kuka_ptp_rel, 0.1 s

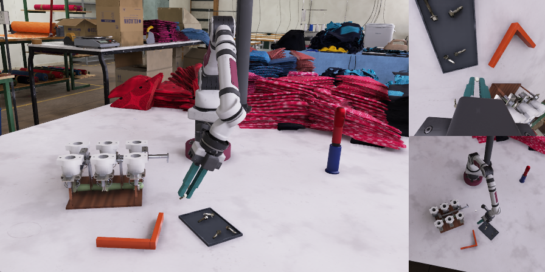R joints -31 49 88 -49 62 -8, 429 133 61, 14 -42 -90, 67 -63 40, 11. Camera 1215 547 495, -87 -40 -30, -43 90 3

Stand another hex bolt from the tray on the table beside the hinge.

PTP_REL {A1 0.81, A2 -1.85, A3 3.75, A4 -0.10, A5 -4.97, A6 8.77}
GRIP(0.0)
